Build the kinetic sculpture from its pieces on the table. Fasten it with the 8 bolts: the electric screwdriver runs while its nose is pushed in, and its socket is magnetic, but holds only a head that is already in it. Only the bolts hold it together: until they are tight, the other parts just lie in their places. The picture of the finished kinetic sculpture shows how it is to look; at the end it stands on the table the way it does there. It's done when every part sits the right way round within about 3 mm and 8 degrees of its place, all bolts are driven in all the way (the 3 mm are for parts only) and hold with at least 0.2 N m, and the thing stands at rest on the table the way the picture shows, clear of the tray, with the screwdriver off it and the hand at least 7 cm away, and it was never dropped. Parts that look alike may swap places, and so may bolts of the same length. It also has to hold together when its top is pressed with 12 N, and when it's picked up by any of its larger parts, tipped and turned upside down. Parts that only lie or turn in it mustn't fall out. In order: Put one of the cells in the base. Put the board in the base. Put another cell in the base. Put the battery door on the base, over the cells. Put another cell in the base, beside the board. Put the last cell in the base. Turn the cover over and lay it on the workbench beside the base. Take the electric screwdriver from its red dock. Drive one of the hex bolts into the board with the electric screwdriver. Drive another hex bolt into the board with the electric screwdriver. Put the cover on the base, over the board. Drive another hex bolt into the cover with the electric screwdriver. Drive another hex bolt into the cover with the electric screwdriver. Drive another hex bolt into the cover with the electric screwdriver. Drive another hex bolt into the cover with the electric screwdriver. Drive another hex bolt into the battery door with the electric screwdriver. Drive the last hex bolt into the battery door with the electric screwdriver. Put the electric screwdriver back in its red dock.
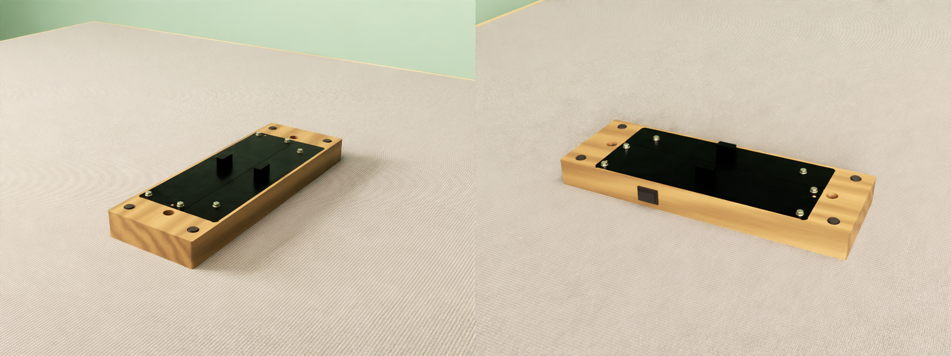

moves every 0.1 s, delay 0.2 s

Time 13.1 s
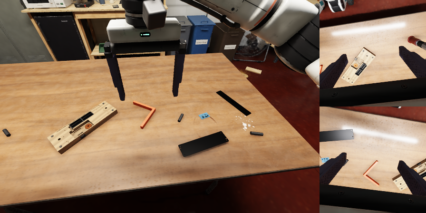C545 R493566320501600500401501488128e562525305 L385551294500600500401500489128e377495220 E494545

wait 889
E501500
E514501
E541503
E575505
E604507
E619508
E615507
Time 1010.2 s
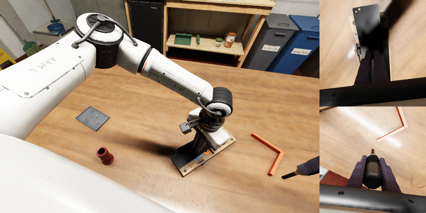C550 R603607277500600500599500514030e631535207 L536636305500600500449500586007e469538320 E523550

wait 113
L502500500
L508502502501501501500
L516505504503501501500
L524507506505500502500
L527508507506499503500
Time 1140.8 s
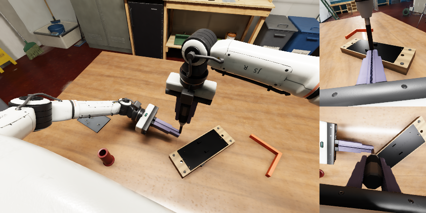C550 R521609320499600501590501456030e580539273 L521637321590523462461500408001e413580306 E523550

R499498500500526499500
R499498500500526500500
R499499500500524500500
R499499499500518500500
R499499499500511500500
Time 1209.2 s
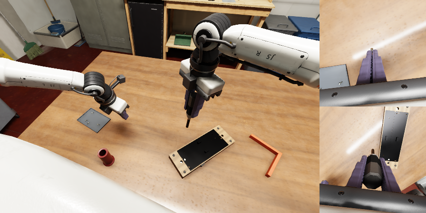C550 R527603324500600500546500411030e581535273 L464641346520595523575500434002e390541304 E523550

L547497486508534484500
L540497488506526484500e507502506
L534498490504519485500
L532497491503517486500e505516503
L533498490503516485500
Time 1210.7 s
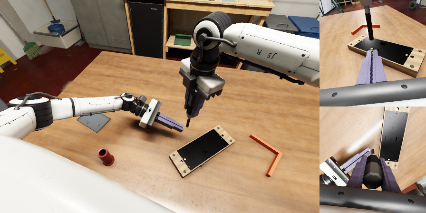C550 R527602324500600500546500411030e581535272 L527636326590526465463500407002e418583306 E523550

L500500500500500500500
hold
hold
hold
hold
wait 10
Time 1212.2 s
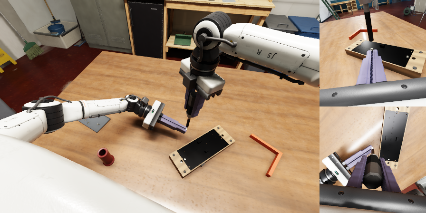C550 R527602324500600500546500411030e581535272 L528637325590524462461500408002e419583306 E523550

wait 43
R500500500
R500504501
R501509501
R501510501
R501508501
R500505501 L500499500
R499503500
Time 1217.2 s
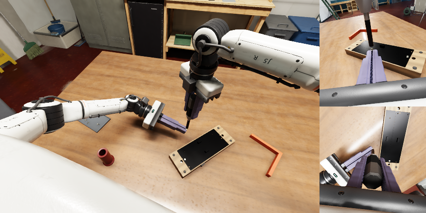C550 R528606325500600500546500411030e581537273 L528637325590524462461500408002e419583306 E523550

R500502500
R500501500
hold
hold
hold
hold
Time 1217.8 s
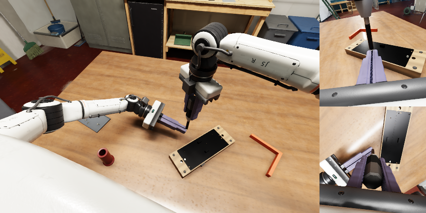C550 R528608325500600500546500411030e581537273 L528637325589524463461500408002e419583306 E523550

hold
hold
hold
hold
hold
hold
hold
hold
hold
hold
hold
hold
R500501500
hold
L500499500
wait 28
R500500499500496500500
R500500499500490500500
R500500500500483500500
R501500500500477501500
R501500500500474501500
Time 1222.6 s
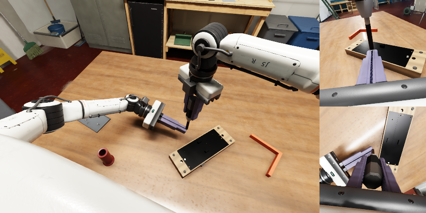C550 R528608325500600500559500419030e581537273 L529637325589524463461500408002e419583306 E523550

R501500500500474500500
R500500500500474500500
R500500500500474500500
R500500500501474500500
R500499500501474500500
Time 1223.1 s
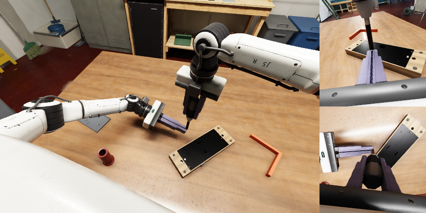C550 R528608325500600500590500457030e582538272 L528636325590524462461500408002e419583306 E523550

R500499500500474500500
R500499500500474500500
R500499500500474500500
R500499500500474500500
R500499500500478500500
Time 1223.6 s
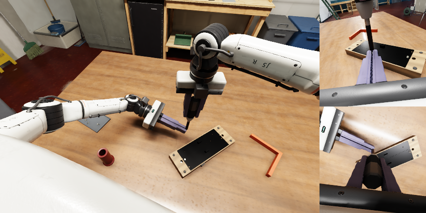C550 R528608324500600500600500505030e582538272 L528636325590524462461500408001e419583306 E523550

R500500500500484500500
R501500500500491501500
hold
R500499500500502500500
R499499499500508499500
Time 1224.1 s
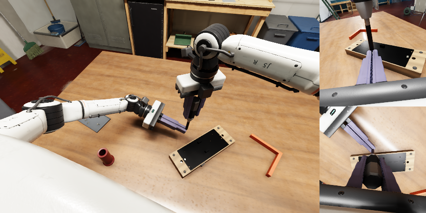C550 R529608325499600500595501530030e582538272 L528637325590524463461500408002e419583306 E523550

R500499500500511500500
R500499500500511500500
R500499500500508500500
R500499500
hold
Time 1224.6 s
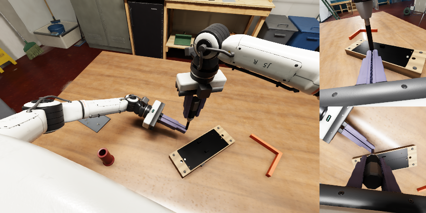C550 R528608325499600500599501514030e582538272 L528636325589524462461500408002e419583306 E523550

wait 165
L500500500500500500514
L500500500500500500507
hold
hold
hold
hold
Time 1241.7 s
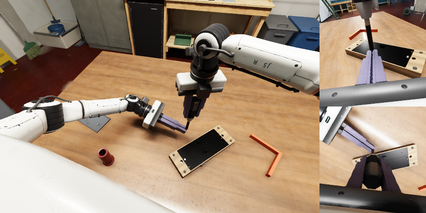C550 R529608325499600500599501514030e582538272 L528636325590524462461500408014e419583306 E523550

R500498500
R502492499
R506487497
R518490495
R531497492 L502501499
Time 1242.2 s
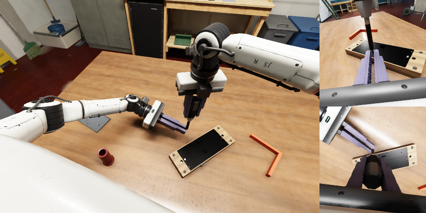C550 R529606324500600500599500514030e583537272 L528636325590524462461500408007e420583306 E523550

R543502491 L508502498501500502500
R549505491 L517503497502500505500
R552504491 L530504494504500509500
R551503490 L542506491505500513500
R550502490 L547505491506500514500
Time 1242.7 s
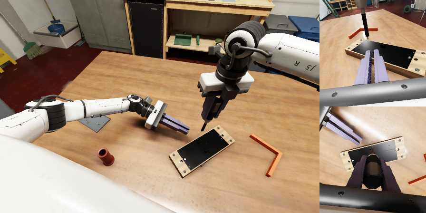C550 R550606320499600500599501514030e601537262 L534638324588529463461500408007e423582308 E523550

R547504490 L547503493506500514500
R535511492 L545502494506500514500
R521518494 L542503495506500514500
R509519496 L531509497505500510500e541481507
R503515498 L519515498503499506500
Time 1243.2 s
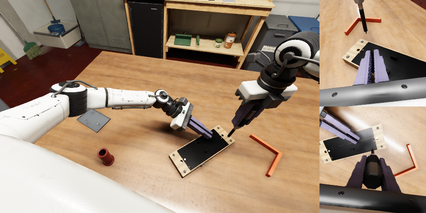C550 R573610315499600500599501514030e612540251 L559640320577554467461500408007e445572317 E523550

R500508500 L508516499501499503500
L502513500
R499499500 L500508501
L500504500
hold
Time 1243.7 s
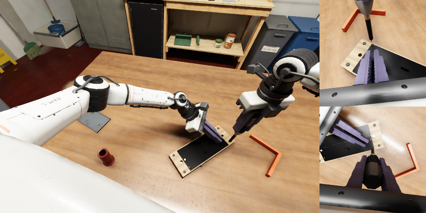C550 R574617314499600500599501514030e612542250 L566647319573561469461500408007e454572316 E523550

hold
hold
hold
hold
hold
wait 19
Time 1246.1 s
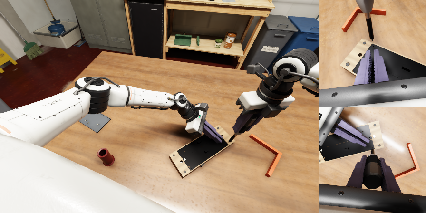C550 R574617314499600500599501514030e612542250 L567647319573561469461500408007e454573316 E523550

hold
hold
hold
hold
hold
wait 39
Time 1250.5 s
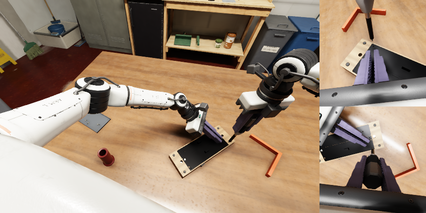C550 R574617314499600500599501514030e612542250 L567647319573561469461500408007e454573316 E523550

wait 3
R500503500
R500509500
R500511500
R500510501
R500507501
R499504500
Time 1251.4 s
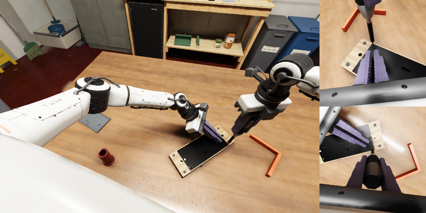C550 R574620314499600500599501514030e612544251 L567647319573561469461500408007e454573316 E523550

R499502500
R500502500
hold
R501503500
hold
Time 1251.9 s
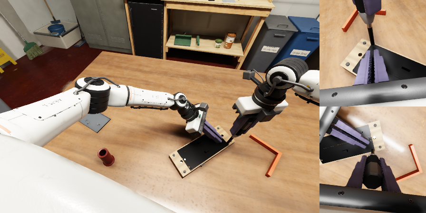C550 R574622315499600500599501514030e612545251 L567647319573561469461500408007e454573316 E523550

hold
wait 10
R500502499
R500501499
R499501498
hold
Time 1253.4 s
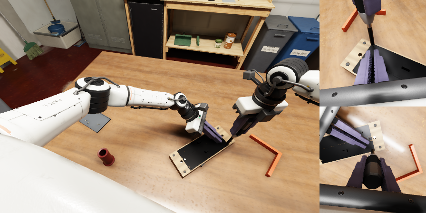C550 R574622315500600500599500514030e612545251 L567647319573561469461500408007e454573316 E523550

hold
hold
hold
R500500500
hold
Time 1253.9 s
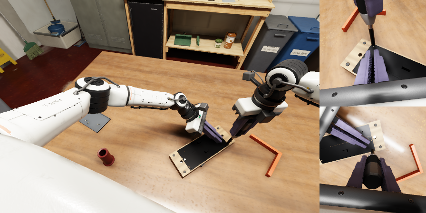C550 R574623314500600500599500514030e612545250 L567647319573561469461500408007e454573316 E523550

hold
hold
hold
hold
hold
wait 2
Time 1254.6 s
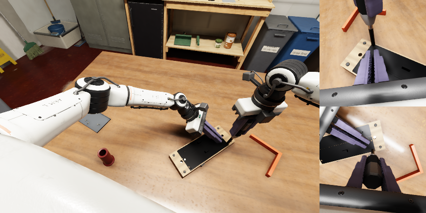C550 R574623314500600500599500514030e612545251 L567647319573561469461500408007e454573316 E523550

hold
hold
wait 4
R500500500
R500501500
R500502500
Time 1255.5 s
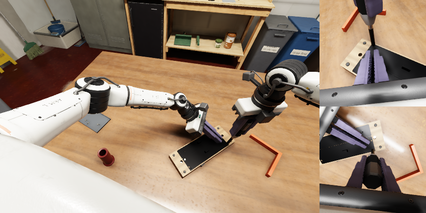C550 R574623314500600500599500514030e612545251 L567647319573561469461500408007e454573316 E523550

R499503499
R499504499
R499506499
R499506499
R499506499
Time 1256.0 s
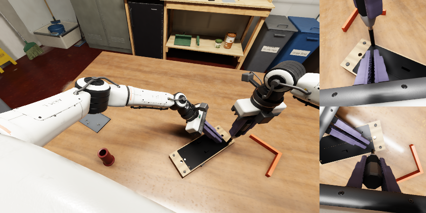C550 R574624315500600500599500514030e612546251 L567647319573561469461500408007e454573316 E523550

R499507499
R499508499
hold
hold
hold
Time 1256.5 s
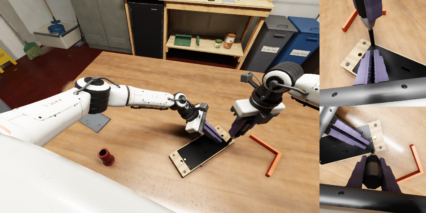C550 R574624315500600500599499514030e612546251 L567647319573561469461500408007e454573316 E523550

hold
hold
hold
hold
hold
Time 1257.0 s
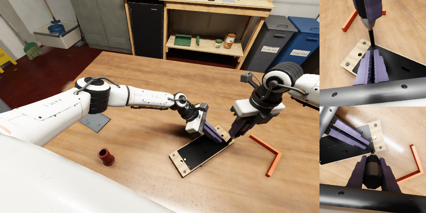C550 R574625315500600500599499514030e612546251 L567647319573561469461500408007e454573316 E523550

hold
hold
hold
hold
hold
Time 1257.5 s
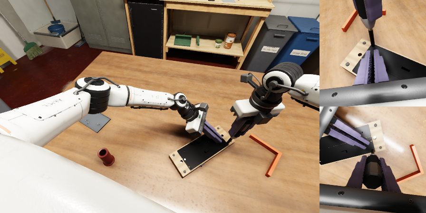C550 R574625315500600500599500514030e612546251 L567647319573561469461500408007e454573316 E523550

hold
hold
hold
hold
hold
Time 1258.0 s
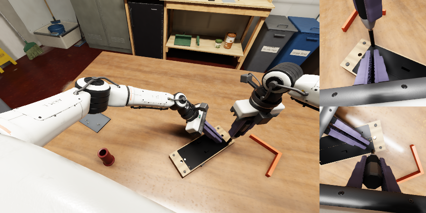C550 R574625315500600500599500514030e612546251 L567647319573561469461500408007e454573316 E523550

hold
hold
hold
hold
hold
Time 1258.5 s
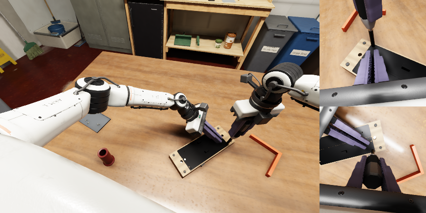C550 R574625315500600500599500514030e612546251 L567647319573561469461500408007e454573316 E523550

hold
hold
hold
hold
hold
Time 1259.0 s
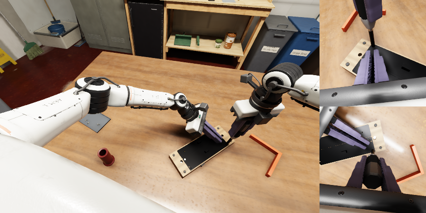C550 R574625315500600500599500514030e612546251 L567647319573561469461500408007e454573316 E523550

hold
hold
hold
hold
hold
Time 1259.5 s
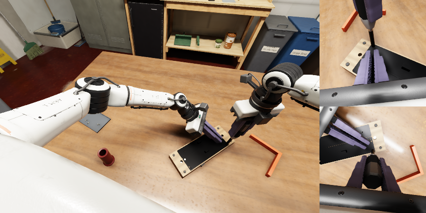C550 R574625315500600500599500514030e612546251 L567647319573561469461500408007e454573316 E523550

hold
hold
hold
hold
hold
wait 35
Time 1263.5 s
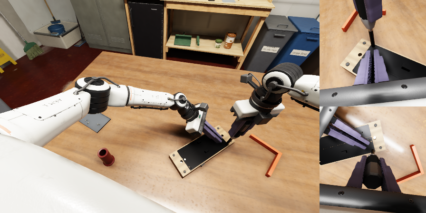C550 R574625315500600500599500514030e612546251 L567647319573561469461500408007e454573316 E523550

hold
hold
hold
hold
hold
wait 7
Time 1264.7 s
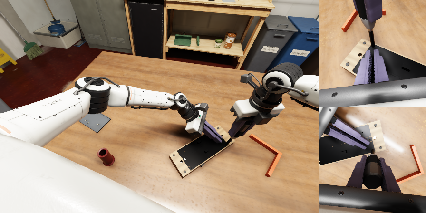C550 R574625315500600500599500514030e612546251 L567647319573561469461500408007e454573316 E523550

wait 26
R500503499
R500502499
R500499499
R500497499
R500493499
R500486499
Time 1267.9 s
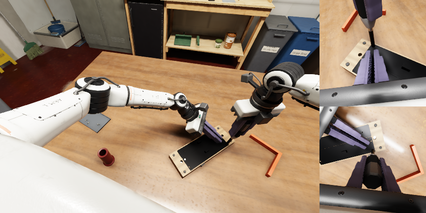C550 R574624314500600500599500514030e612546251 L567647319573561469461500408007e454573316 E523550

R500483499 L497499500
R500486500 L496492501
R499491500 L489480506
L478470510
L465474513501496503500
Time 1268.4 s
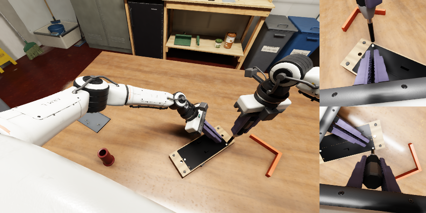C550 R574618314499600500599501514030e612543250 L565644319573561469461500408007e450569318 E523550

L456485512503490508500
L452493511503485511500
L450497512503483513500e481438509
Re500498500 L449499512502483514500
L449499513501482515500e510427499
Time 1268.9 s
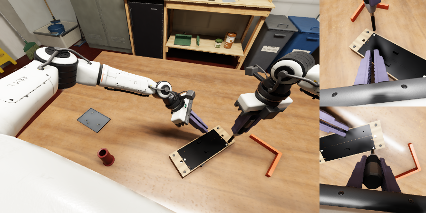C550 R573618314499600500599501514030e612543250 L544635326569571485478501403007e433545324 E523550

L454499513500484513500e513442495
L460503509499486511500e501469495
L466502508499488510500e489487496
L464501509499487511500e477497496
L456500509498483512500e464505494
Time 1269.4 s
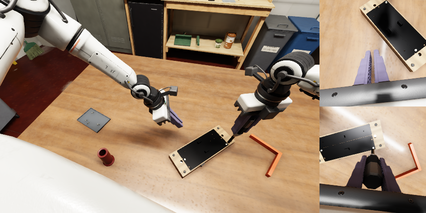C550 R573618314499600500599501514030e612543250 L519635332553585503507499400007e433521322 E523550

L448498510497478512500e457510492
L445498512496474512500e456514490
L445501512495471511500e459520488
L446504510494468510500e462526486
L447504510493465508500e465528484
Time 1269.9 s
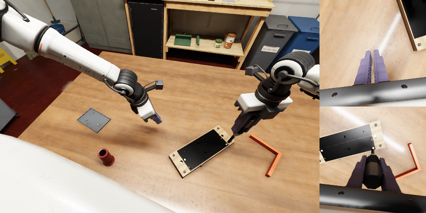C550 R573618314499600500599501514030e612543250 L493634338530594514545499411007e411527317 E523550

Re500497500 L447503509493461506500e470521484
L449502508494459505500
L455501506495458504500
L460501504496458502500
L462502505497458501500
